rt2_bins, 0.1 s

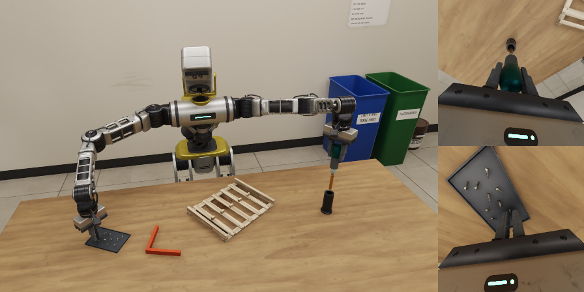R 480 -480 26, 1 0 -100, 71 -71 1, 8. L 488 470 278, 0 1 -100, -83 -55 0, 37. Base. Camera 1445 -112 931, -86 12 -50, 15 99 -4

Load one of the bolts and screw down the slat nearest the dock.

0 127 128 125 128 128 128 234 127 122 130 128 128 128 192 128 128 128
